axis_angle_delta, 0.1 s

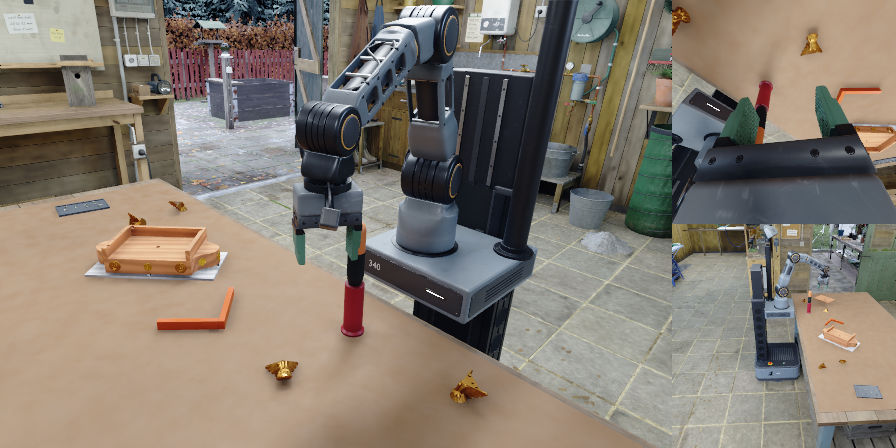R 474 101 244, -1 -1 -100, 87 -50 0, 71. Base. Camera 897 559 549, -64 -66 -39, -73 68 3

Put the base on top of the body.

position: 2.1 4.8 -2.6; rotation: 0.04 -0.01 1.00 13.0; gripper: 6.7
